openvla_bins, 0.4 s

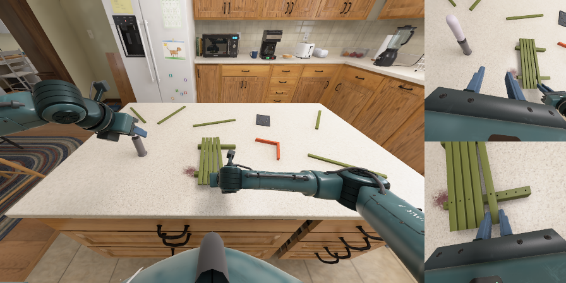R 44 160 583, -2 28 96, 100 -3 3, 17. L -248 -28 459, 11 20 97, 98 11 -14, 45. Base. Head 0 39. Camera 527, 0 -78 -63

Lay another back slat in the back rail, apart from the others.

128 129 127 126 129 127 0 128 128 128 128 128 128 104 128 128 128 128 128
